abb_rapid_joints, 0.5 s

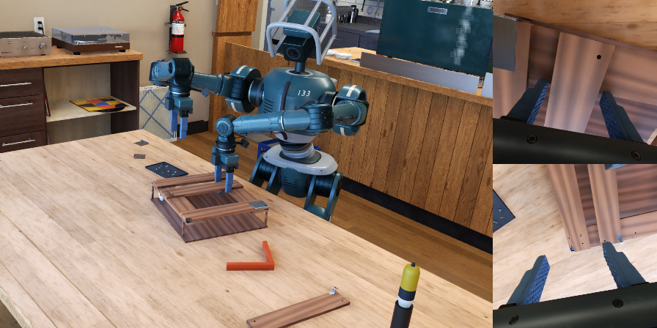R joints 103 47 -84 95 -78 105 -95, 467 -228 251, 0 0 -100, 56 83 0, 69. L joints 98 -1 -106 85 -80 75 50, 403 -84 79, 0 0 -100, 56 83 0, 68. Torso joints 306. Base. Camera 1882 699 803, -84 -40 -36, -46 89 8
T_ROB_R: MoveAbsJ [103.5,46.7,-83.6,95.5,-78.4,105.0,-95.1], vmax, fine, tool0;
T_ROB_R: g_MoveTo 69.4;
T_ROB_L: MoveAbsJ [98.3,-1.3,-105.6,85.3,-79.9,75.3,50.3], vmax, fine, tool0;
T_ROB_L: g_MoveTo 67.9;
Set_torso [306.3];
Set_base [0.0,0.0,0.0];

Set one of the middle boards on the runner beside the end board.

T_ROB_L: MoveAbsJ [100.5,-1.0,-103.7,85.7,-78.1,77.4,50.3], vmax, fine, tool0;
T_ROB_L: g_MoveTo 68.7;
Set_base [0.0,-0.1,0.0];
